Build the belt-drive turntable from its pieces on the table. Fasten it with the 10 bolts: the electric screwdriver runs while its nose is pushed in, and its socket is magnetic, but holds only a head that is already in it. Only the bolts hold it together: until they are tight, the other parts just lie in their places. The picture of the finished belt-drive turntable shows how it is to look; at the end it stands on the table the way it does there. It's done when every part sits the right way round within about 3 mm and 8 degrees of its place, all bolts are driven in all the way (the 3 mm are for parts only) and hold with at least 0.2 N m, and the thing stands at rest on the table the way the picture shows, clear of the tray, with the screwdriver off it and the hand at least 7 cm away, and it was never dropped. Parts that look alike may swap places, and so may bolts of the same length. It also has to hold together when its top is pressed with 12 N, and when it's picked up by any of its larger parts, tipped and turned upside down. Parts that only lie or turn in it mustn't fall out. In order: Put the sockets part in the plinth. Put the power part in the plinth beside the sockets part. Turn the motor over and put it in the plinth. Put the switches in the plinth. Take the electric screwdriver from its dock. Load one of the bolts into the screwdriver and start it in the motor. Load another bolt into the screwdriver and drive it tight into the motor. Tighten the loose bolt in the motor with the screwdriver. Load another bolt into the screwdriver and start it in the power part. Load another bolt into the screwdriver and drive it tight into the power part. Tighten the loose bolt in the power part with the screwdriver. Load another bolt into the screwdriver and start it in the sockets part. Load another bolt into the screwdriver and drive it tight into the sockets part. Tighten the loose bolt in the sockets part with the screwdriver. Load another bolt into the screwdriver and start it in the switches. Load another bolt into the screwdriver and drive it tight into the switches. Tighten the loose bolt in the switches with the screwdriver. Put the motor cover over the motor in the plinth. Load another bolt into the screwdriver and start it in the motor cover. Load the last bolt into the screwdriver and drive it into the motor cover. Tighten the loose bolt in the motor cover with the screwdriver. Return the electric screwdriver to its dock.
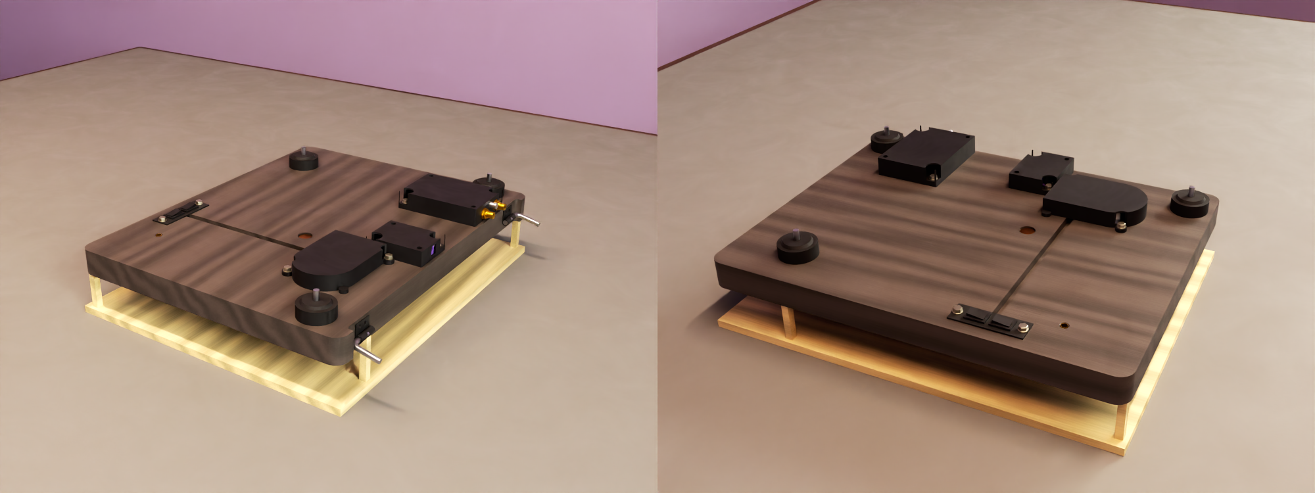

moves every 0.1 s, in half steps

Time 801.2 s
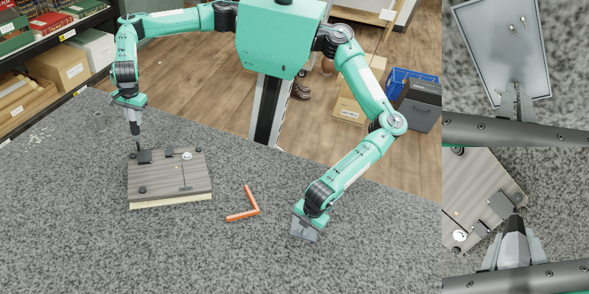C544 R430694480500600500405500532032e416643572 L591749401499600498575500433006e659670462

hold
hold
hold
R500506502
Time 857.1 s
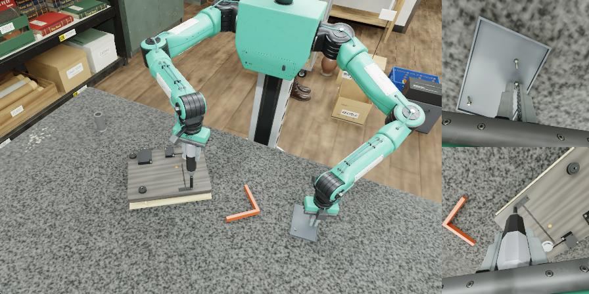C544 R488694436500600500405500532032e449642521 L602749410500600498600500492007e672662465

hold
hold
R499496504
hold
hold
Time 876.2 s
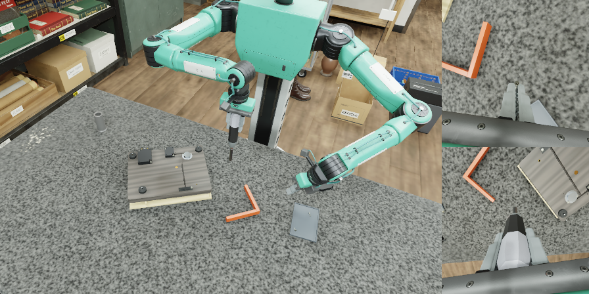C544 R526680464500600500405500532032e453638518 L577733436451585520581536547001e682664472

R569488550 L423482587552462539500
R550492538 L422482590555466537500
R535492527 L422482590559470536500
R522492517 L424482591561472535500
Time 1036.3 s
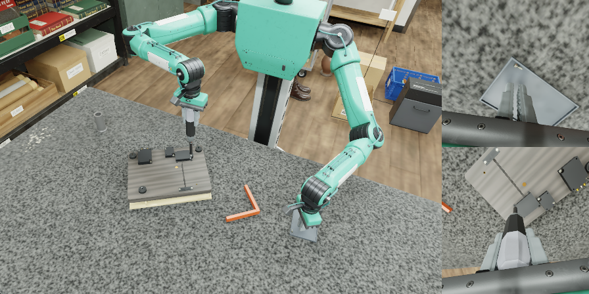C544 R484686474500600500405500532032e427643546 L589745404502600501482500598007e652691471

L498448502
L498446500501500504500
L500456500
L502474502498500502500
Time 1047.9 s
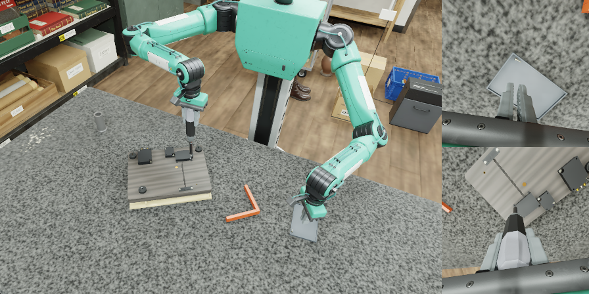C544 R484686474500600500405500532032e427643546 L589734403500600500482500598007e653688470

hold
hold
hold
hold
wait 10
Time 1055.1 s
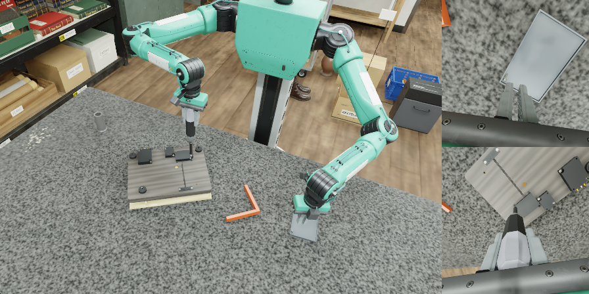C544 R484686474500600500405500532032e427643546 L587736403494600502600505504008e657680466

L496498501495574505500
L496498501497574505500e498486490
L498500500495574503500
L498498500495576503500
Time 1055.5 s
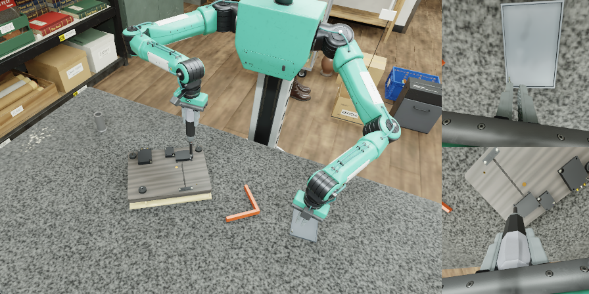C544 R484686474500600500405500532032e427643546 L586736402493600503584508446008e658677465

L497498503495576505500
L497500503493574506500
L496500501493574506500
L496500501493574504500
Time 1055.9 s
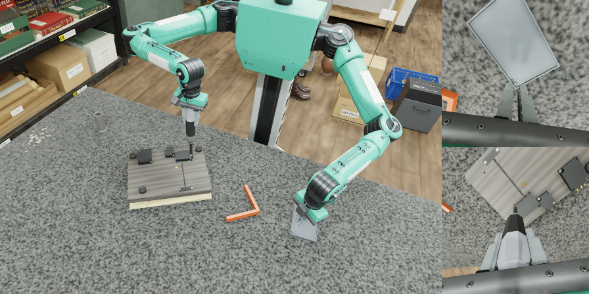C544 R484686474500600500405500532032e427643546 L585736402490599503543507410008e658676465

L496500501493574504505
L496500501493574506500
L496498501491574506497e497488495
L497500503491574506500
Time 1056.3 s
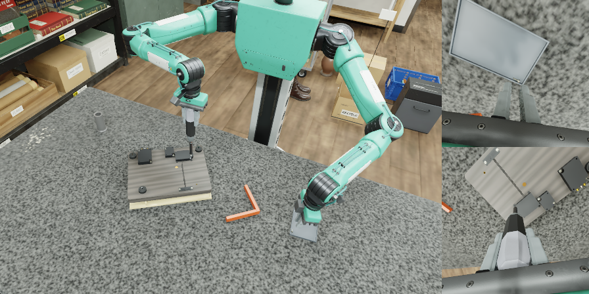C544 R484686474500600500405500532032e427643546 L584737402488599503490502400010e658675464

L497500503491574506500
L496500501491574506500
L496498501491576506500
L496500501489576505500
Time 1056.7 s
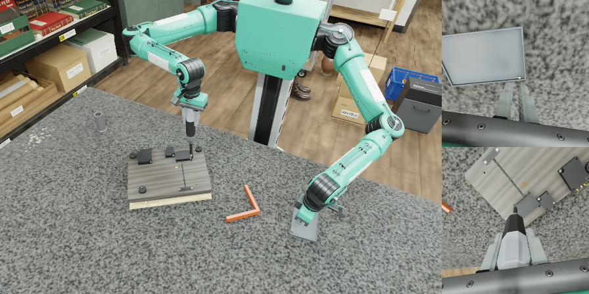C544 R484686474500600500405500532032e427643546 L583737402486599505440495420010e658673464

L496500501489574505500
L496500501489572507500
L496500501489574507500
L498502502489574507500
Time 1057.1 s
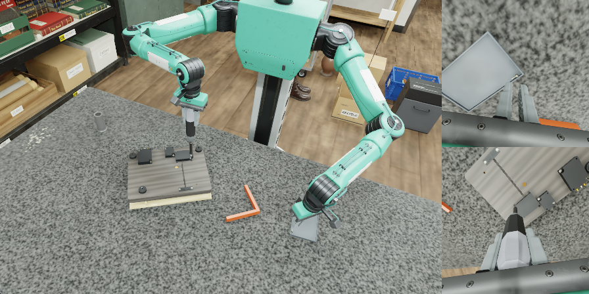C544 R484686474500600500405500532032e427642546 L582738402484599505408487463010e658673463

L498502502489574507500e495494495
L498504502487574507500
L498504500487568507500
L498506502489558507500
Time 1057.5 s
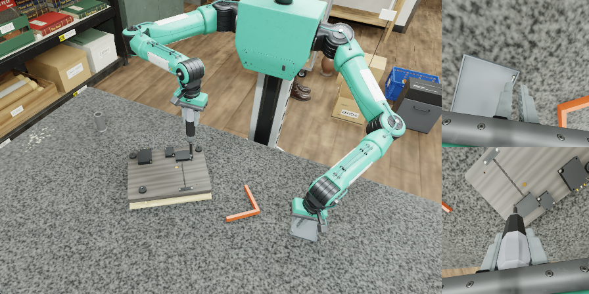C544 R484686474500600500405500532032e427643546 L582739402482598505402482508010e658672463

L500510502493542504500
L500518502496522501500
L500522500498508500500
L502518502
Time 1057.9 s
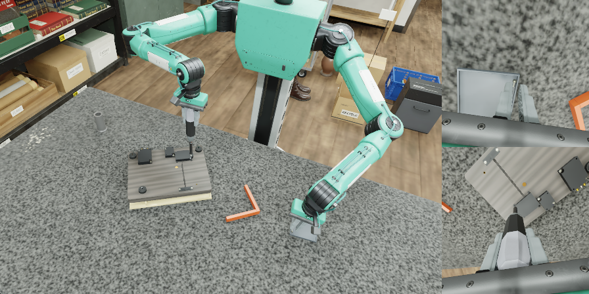C544 R484686474500600500405500532032e427643546 L582743402482598505406481528010e657673463

L502512502
L502506502500500500500
L500504502
hold
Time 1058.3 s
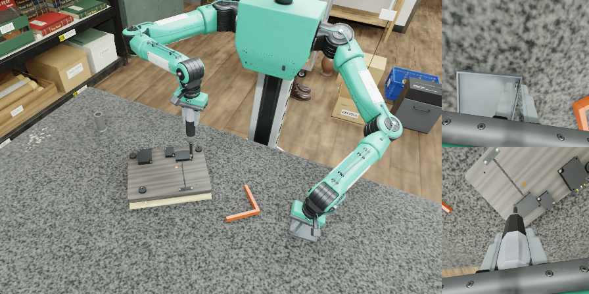C544 R484686474500600500405500532032e427643546 L582745402482598506406481528010e657674463

hold
hold
hold
hold
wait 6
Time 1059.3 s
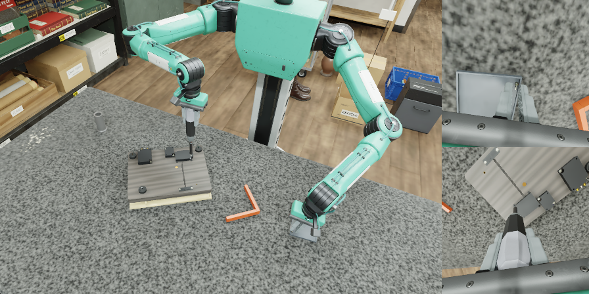C544 R484686474500600500405500532032e427643546 L582745402482598506406481528010e657674463

hold
hold
hold
hold
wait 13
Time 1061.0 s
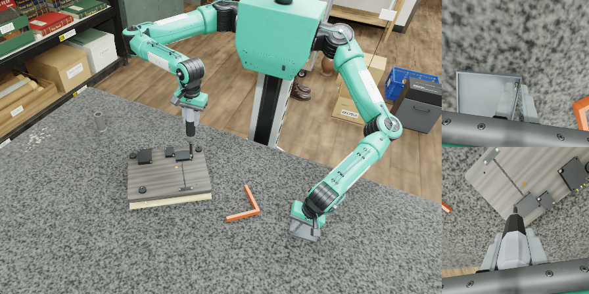C544 R484686474500600500405500532032e427643546 L582745402482598506406481528010e657674463

hold
hold
hold
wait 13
L499498504
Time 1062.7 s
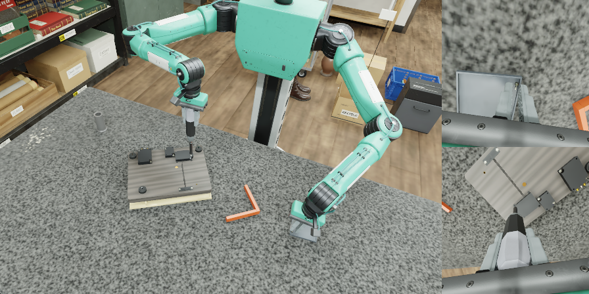C544 R484686474500600500405500532032e427643546 L582745402482598506406481528010e657674463

L497502505
L495506505
L495508505
L497506503
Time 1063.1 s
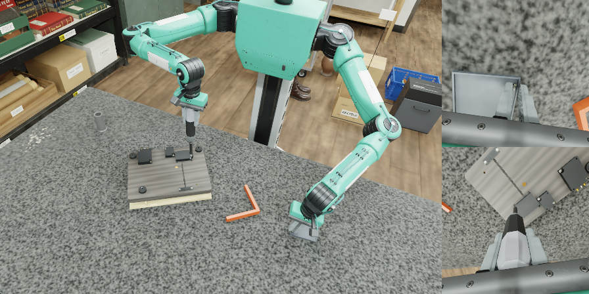C544 R484686474500600500405500532032e427643546 L581747402481598506406481528010e656675464

L498506502
L500506502
L501508504
L501506504
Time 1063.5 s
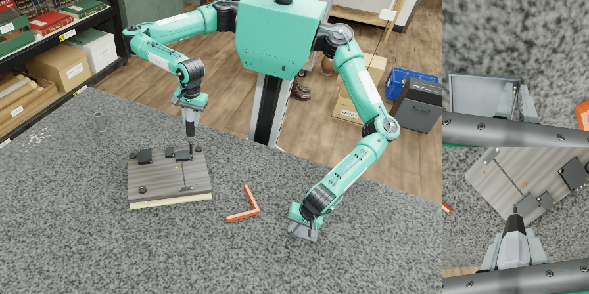C544 R484686474500600500405500532032e427643546 L581748402481598505406481528010e656676464

L500498502
hold
hold
hold
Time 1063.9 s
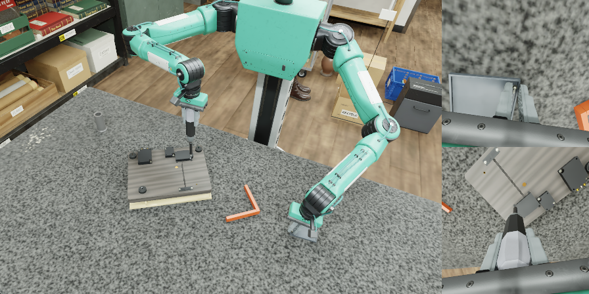C544 R484686474500600500405500532032e427643546 L581748402481598506406481528010e656676464

hold
hold
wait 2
L501498504500500500497
L501498504500500500504
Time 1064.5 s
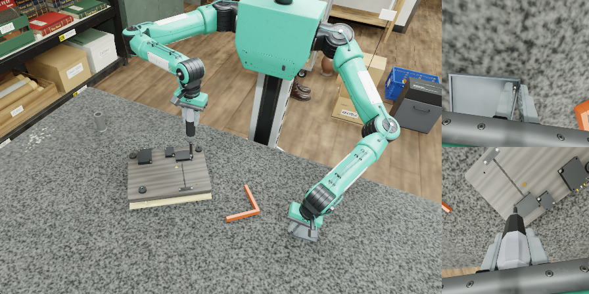C544 R484686474500600500405500532032e427643546 L581748402481598506406481528010e656676464

hold
L500498502500500500507
hold
hold
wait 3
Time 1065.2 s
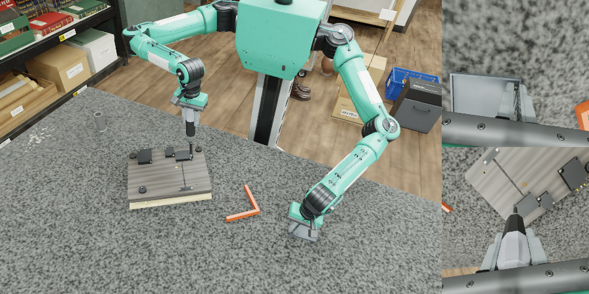C544 R484686474500600500405500532032e427643546 L581748402482598506406481528006e656676464

hold
hold
hold
hold
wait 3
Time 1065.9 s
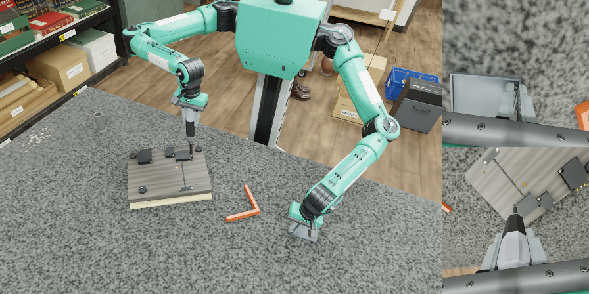C544 R484686474500600500405500532032e427643546 L581748402482598506406481528006e656676464

hold
hold
hold
hold
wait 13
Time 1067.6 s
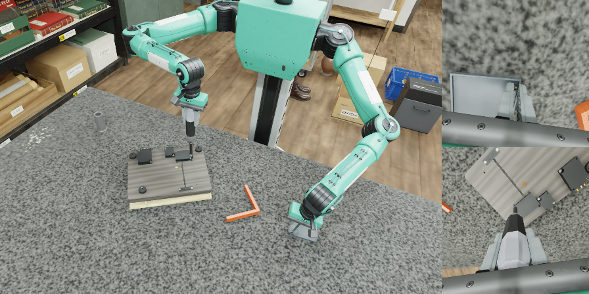C544 R484686474500600500405500532032e427643546 L581748402482598506406481528006e656676464

hold
hold
hold
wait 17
L509496504
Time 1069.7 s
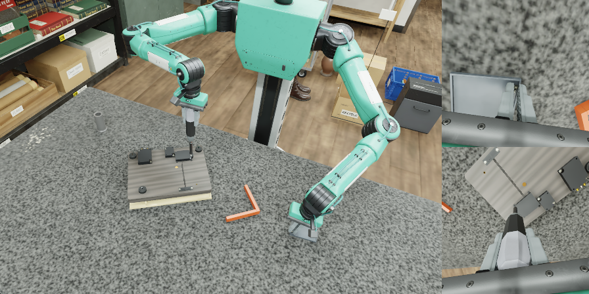C544 R484686474500600500405500532032e427643546 L581748402482598506406481528006e656676464

L520492506
L526494504
L521500503
L513502503
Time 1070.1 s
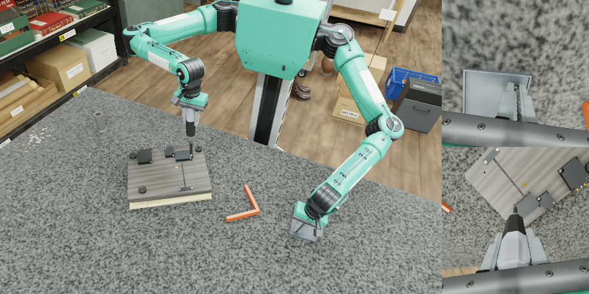C544 R485686474500600500405500532032e427643546 L585748403482598506406481528006e659675465

L505500503500500500514
L500496502500500500505
hold
hold
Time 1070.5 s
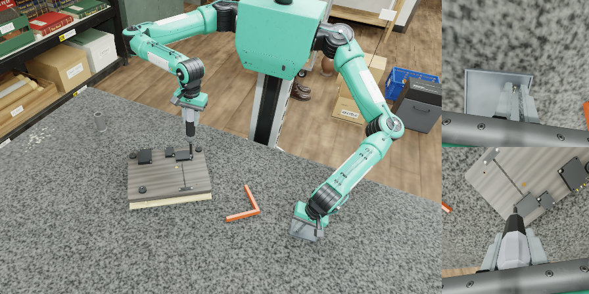C544 R484686474500600500405500532032e427643546 L586748403482598506406481528011e660675465

hold
L500490502
L499484504499498496500
L501484506497498488500
L502492510496496482500
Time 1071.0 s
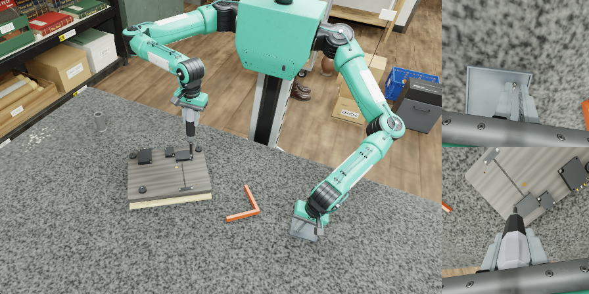C544 R484686474500600500405500532032e427643546 L586746403485599505405485528011e660674464

L502498510498496480500
L500500508498496484500
L500498508497496488500
L502498508498498490500
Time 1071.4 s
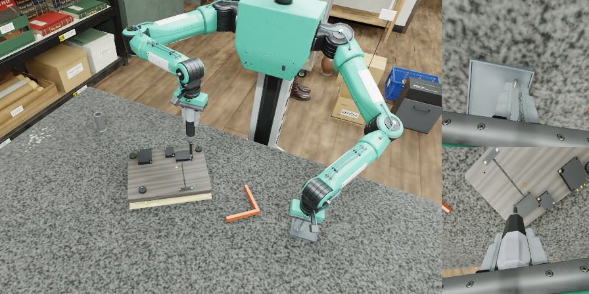C544 R484686474500600500405500532032e427643546 L586746404496600503403495525011e657673463

hold
L501498504499500496500
hold
L498498502500500498497
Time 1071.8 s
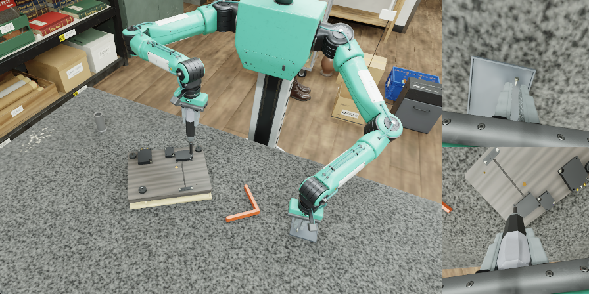C544 R484686474500600500405500532032e427643546 L586746405500600502403500524011e656673463

hold
L500496502
hold
hold
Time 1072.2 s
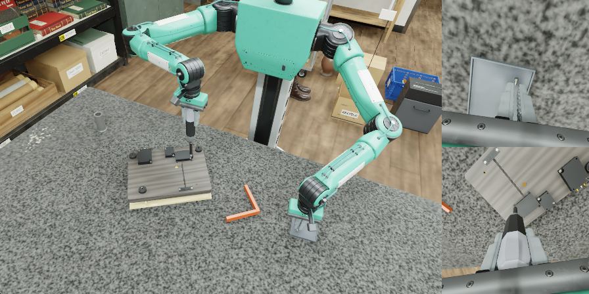C544 R484686474500600500405500532032e427643546 L586746405501600502403500524006e656673462

hold
hold
hold
hold
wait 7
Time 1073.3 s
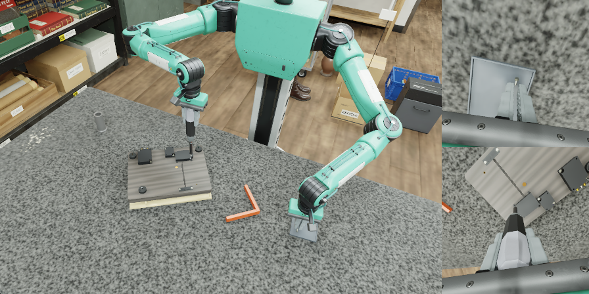C544 R484686474500600500405500532032e427643546 L586746405501600502403500524006e656673462

hold
hold
hold
hold
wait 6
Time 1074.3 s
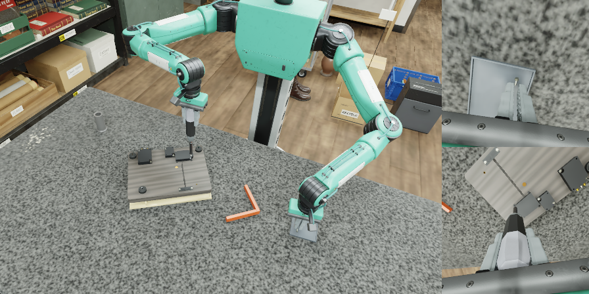C544 R484686474500600500405500532032e427643546 L586746405501600502403500524006e656673462

hold
hold
hold
hold
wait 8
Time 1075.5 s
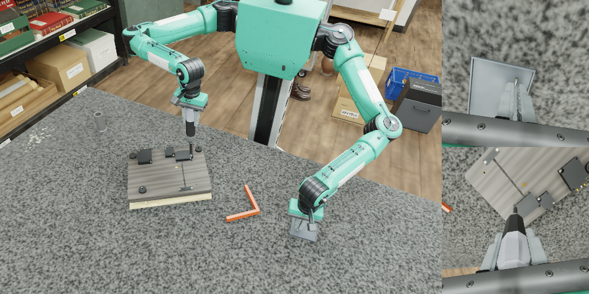C544 R484686474500600500405500532032e427643546 L586746405501600502403500524006e656673462

hold
hold
hold
hold
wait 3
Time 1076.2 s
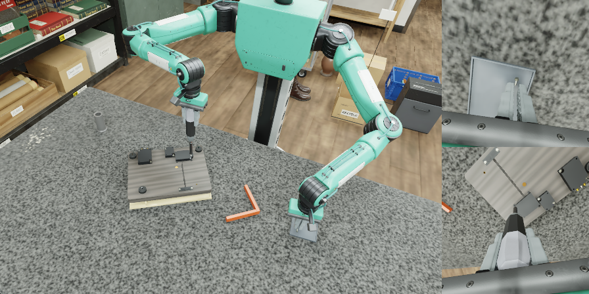C544 R484686474500600500405500532032e427643546 L586746405501600502403500524006e656673462

hold
hold
hold
hold
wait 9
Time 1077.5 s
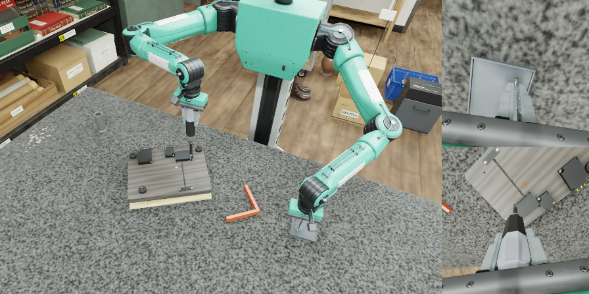C544 R484686474500600500405500532032e427643546 L586746405501600502403500524006e656673462

hold
hold
hold
hold
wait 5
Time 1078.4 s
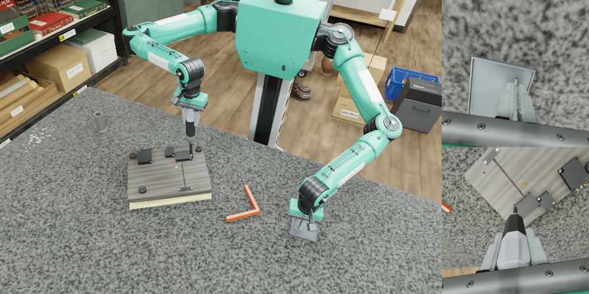C544 R484686474500600500405500532032e427643546 L586746405501600502403500524006e656673462

hold
hold
hold
hold
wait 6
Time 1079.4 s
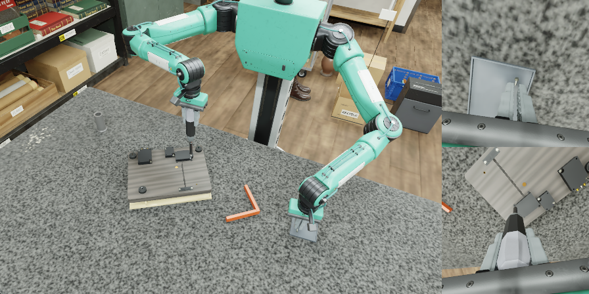C544 R484686474500600500405500532032e427643546 L586746405501600502403500524006e656673462

hold
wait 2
L500500502
L500504502
L501508504500502500500
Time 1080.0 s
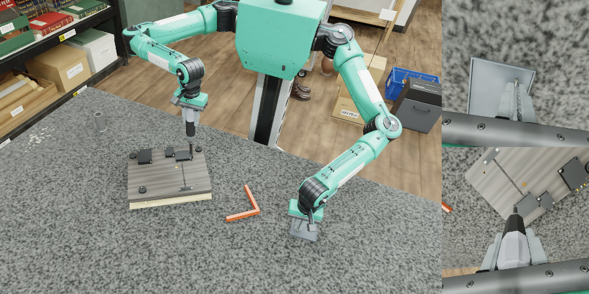C544 R484686474500600500405500532032e427643546 L586747405501600502403500525006e656673463

L501508504
L498508502
L498508502
L498506502
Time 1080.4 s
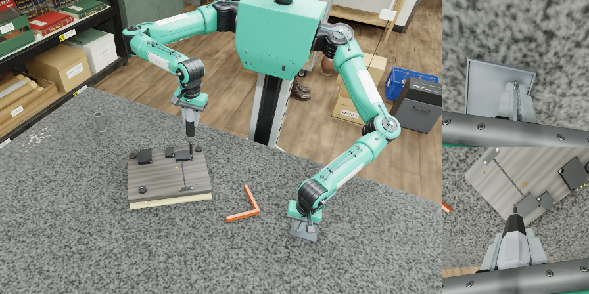C544 R484686474500600500405500532032e427643546 L586749405501600502403500525006e655674463

L500502502
L500498502
hold
hold
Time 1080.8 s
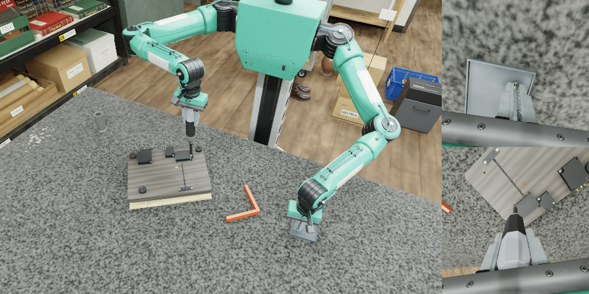C544 R484686474500600500405500532032e427643546 L586749405501600502403500525006e655674463

hold
hold
hold
hold
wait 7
